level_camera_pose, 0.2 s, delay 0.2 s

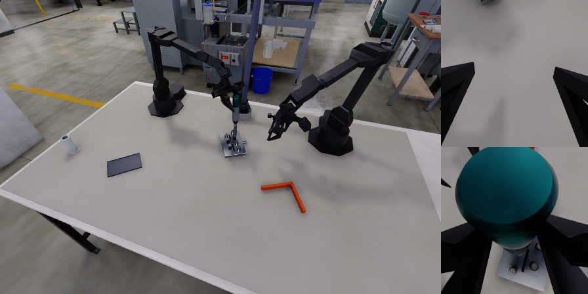R 57 535 767, 36 72 -60, -87 2 -50, 31. L 211 625 698, -30 95 10, 34 1 94, 66. Camera 738, -1 71 71, 100 2 0
R514634442536572440413502450031 L553656425470595510534501594066

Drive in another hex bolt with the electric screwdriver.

R514634442536572440413502451026
